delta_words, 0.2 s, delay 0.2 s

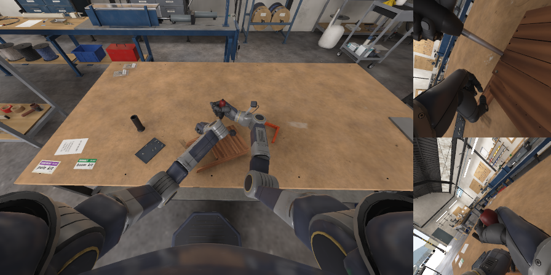R 11 469 493, -97 -2 -23, -23 -6 97, 0, tips 35 66 101, 20 38 68, 6 37 68, -9 32 64, -22 30 62. L -25 644 454, -34 94 -4, 13 0 -99, 1, tips 17 -35 106, 18 -59 108, 7 -43 74, -10 -40 66, -21 -39 59. Base. Head 0 55. Camera 698, 0 82 57, 100 0 0

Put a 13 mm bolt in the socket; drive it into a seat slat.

R down 4 tipaway 0t498505497i501508487m500506488r499510491l499508487 L right 0t500500500i500500500m500500500r500500500l500500500 B500500500
